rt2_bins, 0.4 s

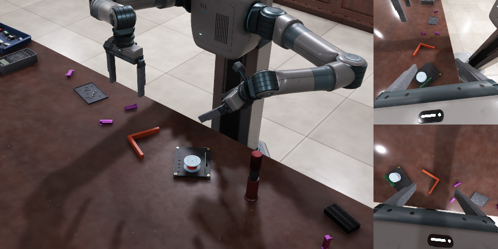R 664 21 267, 0 0 -100, 0 -100 0, 128. L 536 312 241, -5 -72 -69, -99 -4 12, 128. Base. Camera 1708 1122 1217, -63 -50 -60, -63 77 2

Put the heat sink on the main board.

0 128 128 128 128 128 128 0 133 166 124 178 118 113 0 128 128 128
